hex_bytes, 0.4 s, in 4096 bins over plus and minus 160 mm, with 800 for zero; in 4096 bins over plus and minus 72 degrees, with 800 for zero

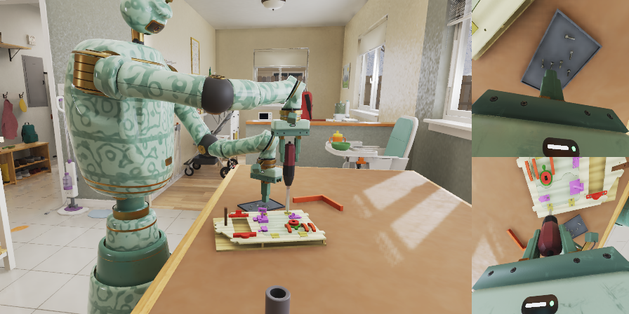R 170 201 959, 1 100 0, -99 1 -12, 34. L 110 379 1079, 0 100 0, -75 0 67, 0. Base. Camera 410, 0 20 98, 100 0 0

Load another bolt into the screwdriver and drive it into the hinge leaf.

8028147F9800800800C73800800800800800800FFF800800800
